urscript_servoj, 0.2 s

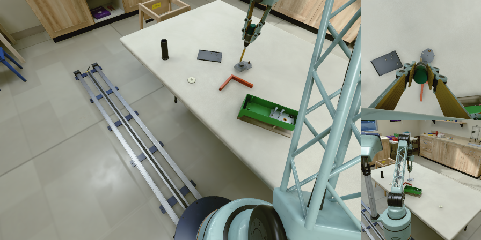R joints 7 41 81 0 58 33, 902 -105 178, 0 1 -100, -64 -77 0, 33. Torso joints 7. Base. Head 2 57. Camera 51 213 663, 55 2 -84, 4 -100 0
servoj([0.1188, 0.7213, 1.4210, 0.0067, 1.0144, 0.5673])
rq_move(207)
set_torso([0.007])
set_base([0.000, 0.000, 0.0000])
set_head([0.0435, 0.9886])

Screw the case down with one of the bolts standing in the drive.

servoj([0.1192, 0.7230, 1.4275, 0.0077, 1.0030, 0.5661])
rq_move(255)
set_base([0.000, 0.000, -0.0003])
